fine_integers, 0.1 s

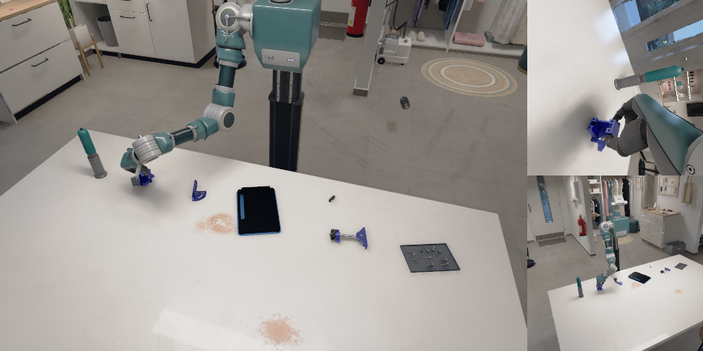R 451 -411 61, -46 -5 -89, 10 -100 1, 12, tips 15 28 124, 16 66 125, 7 45 63, -10 43 56, -22 41 51. Base. Camera 1220 302 886, -71 -22 -66, -30 95 0
45076,-41093,6113,30210,1472,-7358,1221,1511,2843,12427,1579,6649,12537,652,4480,6270,-998,4258,5603,-2155,4127,5089,0,0,0

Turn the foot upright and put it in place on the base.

44111,-41130,6448,30765,1485,-4923,0,1613,4150,12099,1720,5334,12217,654,4454,6330,-1017,4299,5555,-2102,4105,5082,-3,-2,-4
